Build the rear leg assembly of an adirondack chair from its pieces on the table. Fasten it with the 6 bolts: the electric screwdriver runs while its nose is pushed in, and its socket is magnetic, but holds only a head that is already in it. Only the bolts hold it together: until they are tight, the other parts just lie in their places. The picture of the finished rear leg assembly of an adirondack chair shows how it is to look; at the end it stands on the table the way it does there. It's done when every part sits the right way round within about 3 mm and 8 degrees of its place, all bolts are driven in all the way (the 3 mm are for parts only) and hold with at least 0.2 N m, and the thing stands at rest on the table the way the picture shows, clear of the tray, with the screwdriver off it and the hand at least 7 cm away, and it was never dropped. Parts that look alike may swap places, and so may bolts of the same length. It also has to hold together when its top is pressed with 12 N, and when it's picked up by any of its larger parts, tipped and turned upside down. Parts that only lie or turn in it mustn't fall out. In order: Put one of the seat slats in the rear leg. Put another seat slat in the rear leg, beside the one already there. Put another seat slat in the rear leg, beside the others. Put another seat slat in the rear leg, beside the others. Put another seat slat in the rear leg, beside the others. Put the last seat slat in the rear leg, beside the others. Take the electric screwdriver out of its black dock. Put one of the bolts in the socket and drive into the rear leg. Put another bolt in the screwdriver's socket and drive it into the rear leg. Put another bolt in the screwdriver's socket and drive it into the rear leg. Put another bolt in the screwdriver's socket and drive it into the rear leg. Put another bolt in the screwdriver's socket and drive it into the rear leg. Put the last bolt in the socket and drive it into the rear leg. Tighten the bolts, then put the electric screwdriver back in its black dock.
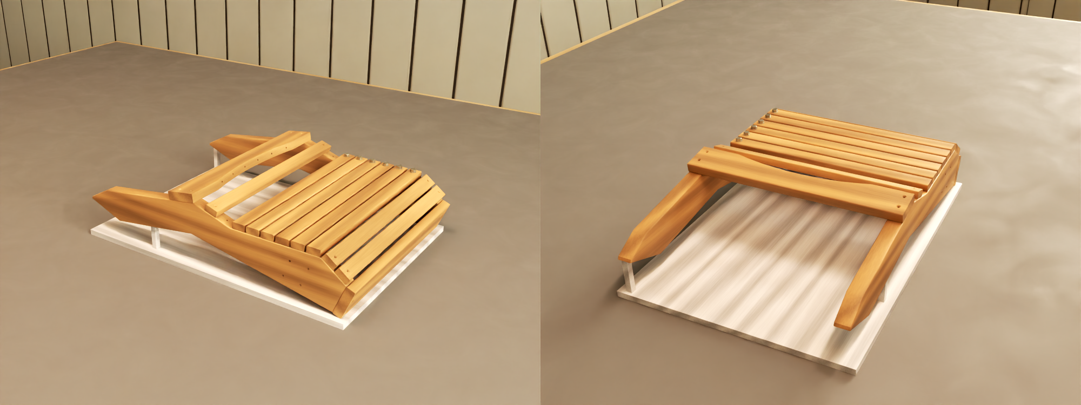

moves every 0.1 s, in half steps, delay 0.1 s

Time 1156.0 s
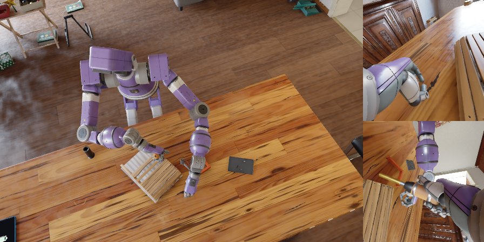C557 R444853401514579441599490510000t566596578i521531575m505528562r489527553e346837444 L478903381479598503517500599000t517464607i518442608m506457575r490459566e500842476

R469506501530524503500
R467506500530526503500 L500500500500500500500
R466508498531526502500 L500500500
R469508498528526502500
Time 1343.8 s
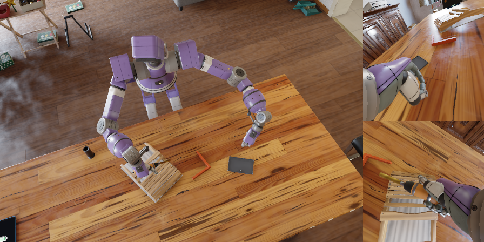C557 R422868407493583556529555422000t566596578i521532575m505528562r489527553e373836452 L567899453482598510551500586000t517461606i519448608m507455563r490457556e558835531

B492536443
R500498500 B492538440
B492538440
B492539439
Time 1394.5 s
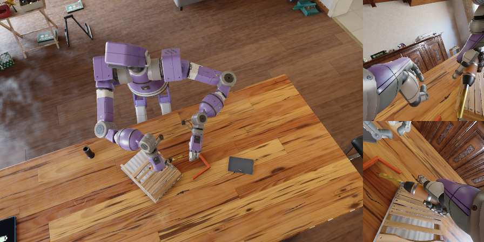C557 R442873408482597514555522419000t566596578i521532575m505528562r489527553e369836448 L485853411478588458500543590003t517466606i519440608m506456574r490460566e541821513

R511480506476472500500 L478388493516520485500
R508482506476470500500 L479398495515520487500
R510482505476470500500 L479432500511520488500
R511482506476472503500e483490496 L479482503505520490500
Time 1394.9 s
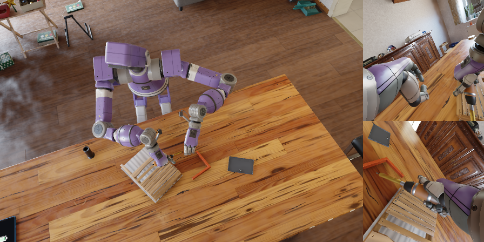C557 R444869409480598493570510430000t566596578i521532575m505528562r489527553e366836448 L481832410482594471516532593003t517466606i519440608m506456574r490460566e539817502

R512482508476472503500 L483540505496520496500
R511484506477472502500 L485582508490522498500e508514533
R510482505476470500500 L485608510489522499500
R510482505476470500500 L485608510487522501500
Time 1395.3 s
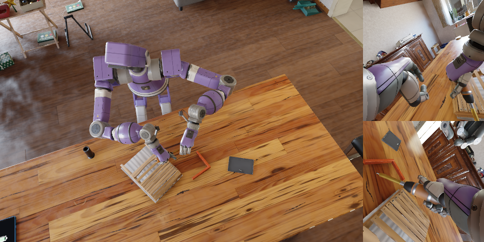C557 R446866409481595475582501442000t566596578i521532575m505528562r489527553e363834448 L478839411482594471529533590003t517466606i519440608m506456574r490460566e540819504

R508484506477470502500 L485612510487522501500
R509484508477472502500 L485610510486520499500
R508484506477472502500 L484610509489520499500
R508484506477472502500 L485600508489520499500
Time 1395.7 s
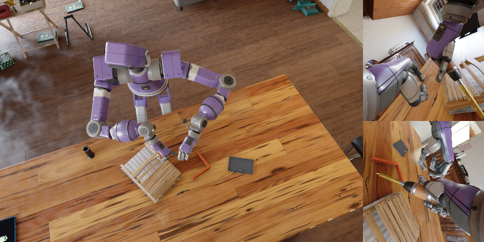C557 R449862410487588455592494462000t566596578i521532575m505528562r489527553e359834448 L475861413478591466543541581003t517466606i519440608m506456574r490460566e540825509

R507484505474470501500 L490580506492514500500
R508484503474470501500 L494556505494508500500
R508486503477470502500 L497534503
R508486503477470502500 L499526501500502500500
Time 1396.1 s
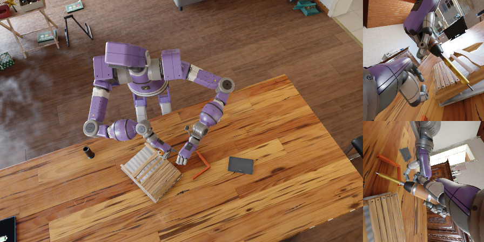C557 R451859410498577436598490485000t566596578i521532575m505528562r489527553e354833449 L472879414474589463551545573003t517466606i519440608m506456574r490460566e538831509

R508484506477470502500e476484500
R505486506477472502500
R507484505477472502500
R507488505477470502500
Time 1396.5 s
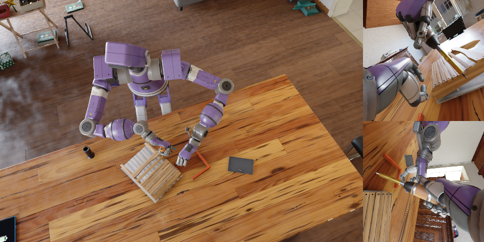C557 R453856410510566426599491505000t566596578i521532575m505528562r489527553e350831449 L472881415474589463552545573003t517466606i519440608m506456574r490460566e537831509

R507484502477470502500 L500500500
R506484500477470502500
R507484502477472502500
R507488502477472502500
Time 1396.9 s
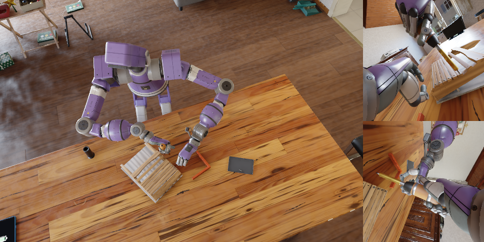C557 R455852410526553419596495528000t566596578i521532575m505528562r489527553e346827449 L472881415474589463552545573003t517466606i519440608m506456574r490460566e537831509

R507486502477470502500
R506488500479474503500
R503494500484482501500
R503504500493488501500
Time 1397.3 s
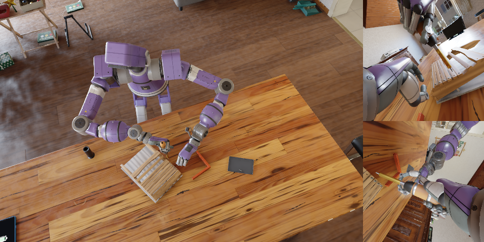C557 R457849411541540418589503546000t566596578i521532575m505528562r489527553e343822449 L472881415474589463551545573003t517466606i519440608m506456574r490460566e537831509

R501514501499494501500
R501518501
hold
R500504500
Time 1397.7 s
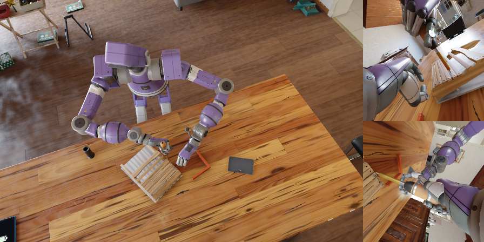C557 R457851411546537419586505551000t566596578i521532575m505528562r489527553e343822449 L472881415474589463551545573003t517466606i519440608m506456574r490460566e537831509

hold
hold
hold
hold
Re501524507
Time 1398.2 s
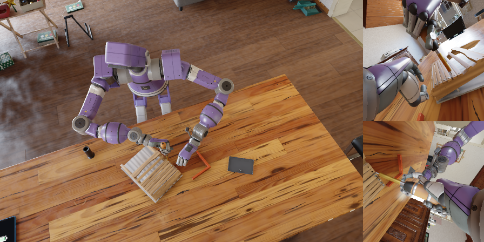C557 R457852411546537419586505551000t566596578i521532575m505528562r489527553e343823449 L472881415474589463551545573003t517466606i519440608m506456574r490460566e537831509

Re501548516
Re503562521
R500498500499500501500e508562525
Re512568529
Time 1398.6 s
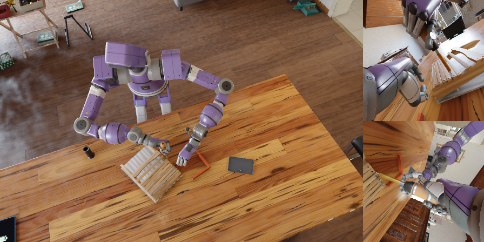C557 R457852411546537419586505551000t566596578i521532575m505528562r489527553e344834453 L472881415474589463551545573003t517466606i519440608m506456574r490460566e537831509

R501498501500500500500e518570532
Re523572535
Re532574539
Re529558533
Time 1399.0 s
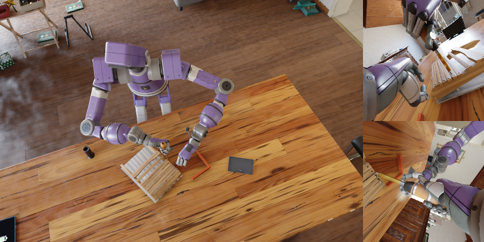C557 R457852411546536419586505551000t566596578i521532575m505528562r489527553e347845458 L472881415474589463551545573003t517466606i519440608m506456574r490460566e537831509

R499500501
R499498499
hold
hold
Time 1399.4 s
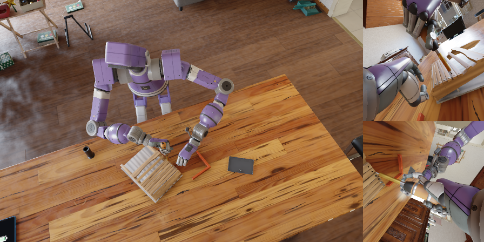C557 R457852411546536419586505551000t566596578i521532575m505528562r489527553e350852462 L472881415474589463551545573003t517466606i519440608m506456574r490460566e537831509

hold
hold
hold
hold
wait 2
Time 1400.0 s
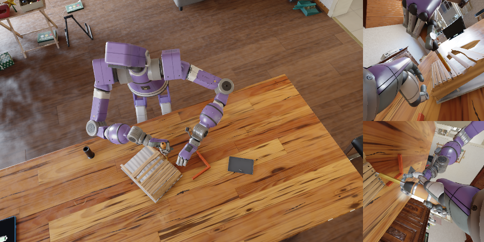C557 R457852411545536419586505550000t566596578i521532575m505528562r489527553e350852462 L472881415474589463551545573003t517466606i519440608m506456574r490460566e537831509

hold
hold
hold
hold
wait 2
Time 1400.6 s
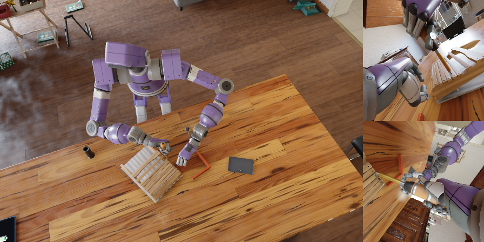C557 R457852411545536419586505550000t566596578i521532575m505528562r489527553e350852462 L472881415474589463551545573003t517466606i519440608m506456574r490460566e537831509

hold
hold
hold
hold
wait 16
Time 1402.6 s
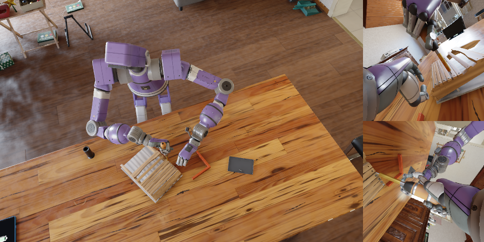C557 R457852411545536419586505550000t566596578i521532575m505528562r489527553e350852462 L472881415474589463551545573003t517466606i519440608m506456574r490460566e537831509

hold
hold
hold
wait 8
R497502503
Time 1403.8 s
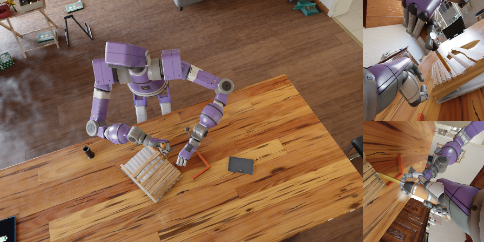C557 R457852411545536419586505550000t566596578i521532575m505528562r489527553e350852462 L472881415474589463551545573003t517466606i519440608m506456574r490460566e537831509

R493504504
R493504501
hold
hold
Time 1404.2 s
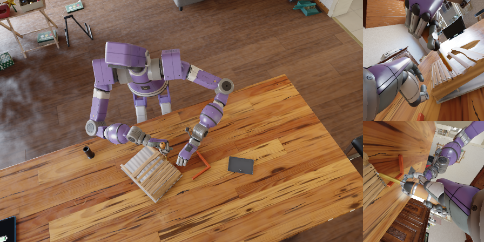C557 R456853411545536419586505551000t566596578i521532575m505528562r489527553e349853463 L472881415474589463551545573003t517466606i519440608m506456574r490460566e537831509

hold
hold
hold
hold
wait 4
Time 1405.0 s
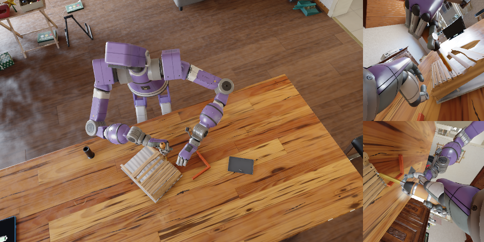C557 R456853411545536419586505550000t566596578i521532575m505528562r489527553e349852463 L472881415474589463551545573003t517466606i519440608m506456574r490460566e537831509

hold
hold
hold
hold
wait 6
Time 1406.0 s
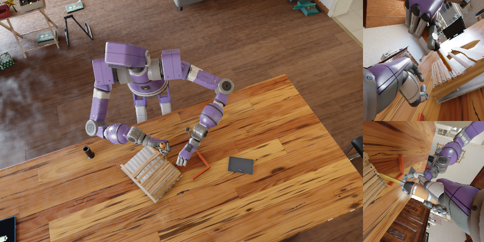C557 R456853411545536419586505550000t566596578i521532575m505528562r489527553e349852463 L472881415474589463551545573003t517466606i519440608m506456574r490460566e537831509

hold
hold
hold
hold
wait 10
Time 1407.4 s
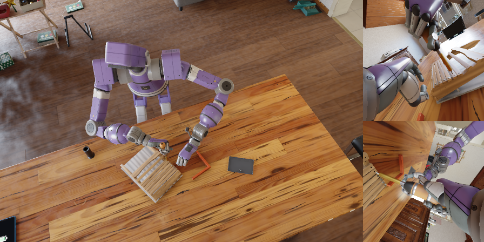C557 R456853411545536419586505550000t566596578i521532575m505528562r489527553e349852463 L472881415474589463551545573003t517466606i519440608m506456574r490460566e537831509

hold
hold
hold
hold
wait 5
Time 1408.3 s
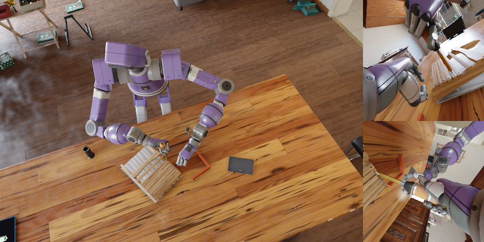C557 R456853411545536419586505550000t566596578i521532575m505528562r489527553e349852463 L472881415474589463551545573003t517466606i519440608m506456574r490460566e537831509

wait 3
R499500501
R500502503
R500506503
R500508500
R500508500
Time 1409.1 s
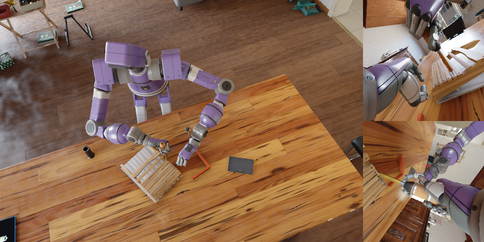C557 R456853411546536419586505551000t566596578i521532575m505528562r489527553e349853463 L472881415474589463551545573003t517466606i519440608m506456574r490460566e537831509

R500506500
hold
R500502500
hold
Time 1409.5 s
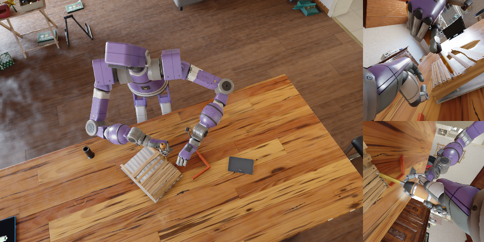C557 R456855411545536419586505550000t566596578i521532575m505528562r489527553e349853463 L472881415474589463551545573003t517466606i519440608m506456574r490460566e537831509

R500502500
R500502503
hold
R499502501
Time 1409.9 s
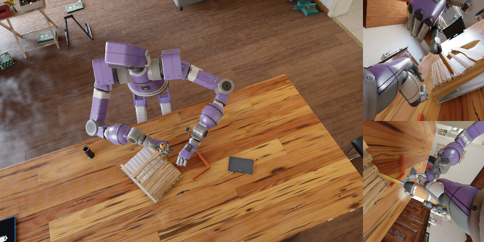C557 R456856411545536419586505550000t566596578i521532575m505528562r489527553e349853464 L472881415474589463551545573003t517466606i519440608m506456574r490460566e537831509

R497502500
R497504500
R499502499
R501502499
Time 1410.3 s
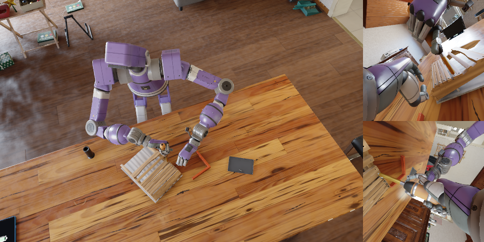C557 R456856411545536419586505550000t566596578i521532575m505528562r489527553e349854464 L472881415474589463551545573003t517466606i519440608m506456574r490460566e537831509

R504502499
hold
R501502501
hold
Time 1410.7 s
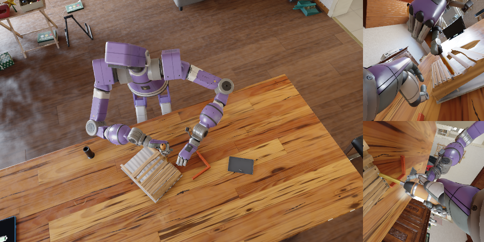C557 R456856411545537419586505551000t566596578i521531575m505528562r489527553e349853464 L472881415474589463551545573003t517466606i519440608m506456574r490460566e537831509

hold
R499500499
R499500496
hold
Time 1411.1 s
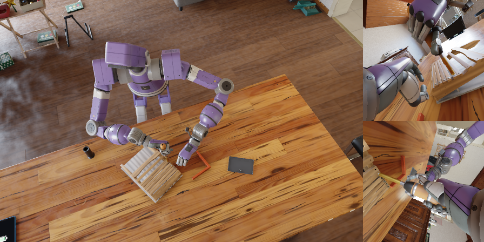C557 R456856411545537419586505551000t566596578i521531575m505528562r489527553e349854464 L472881415474589463551545573003t517466606i519440608m506456574r490460566e537831509

R501500499
hold
hold
hold
